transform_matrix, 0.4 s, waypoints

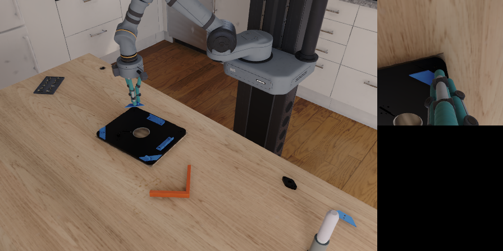R 427 -323 826, 0 1 -100, -79 -61 0, 10. Base. Camera 1124 630 1651, -56 -52 -64, -68 74 0
matrix: 0.607 -0.795 -0.005 0.427 -0.795 -0.607 0.007 -0.323 -0.009 -0.001 -1.000 0.826; gripper: 0.010
base: 0.000 0.000 0.000

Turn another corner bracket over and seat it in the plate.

matrix: 0.607 -0.795 -0.018 0.427 -0.795 -0.607 -0.004 -0.326 -0.007 0.017 -1.000 0.820; gripper: 0.007
